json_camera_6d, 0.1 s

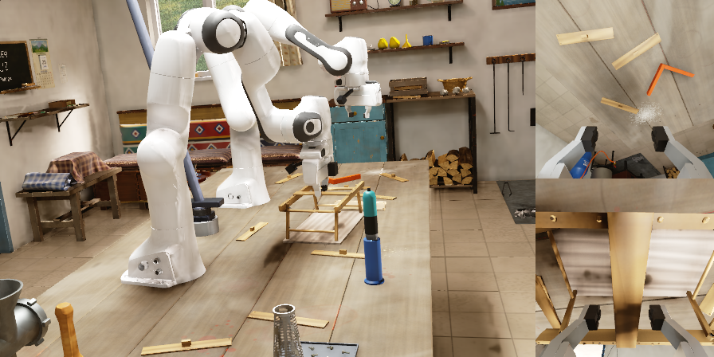R 164 33 1874, 9 97 21, 37 -23 90, 52. L 341 -241 2309, 8 97 22, -69 -11 72, 59. Camera 579, -9 -97 -22
{"right": {"position": [0.164, 0.033, 1.874], "rotation": [-0.922, 0.004, 0.386, 0.375, -0.233, 0.897], "gripper": 0.052}, "left": {"position": [0.341, -0.241, 2.309], "rotation": [-0.724, 0.212, -0.657, -0.685, -0.106, 0.721], "gripper": 0.059}}

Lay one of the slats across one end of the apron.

{"right": {"position": [0.162, 0.013, 1.848], "rotation": [-0.914, -0.001, 0.405, 0.395, -0.232, 0.889], "gripper": 0.052}, "left": {"position": [0.345, -0.216, 2.280], "rotation": [-0.802, 0.181, -0.570, -0.596, -0.167, 0.785], "gripper": 0.046}}
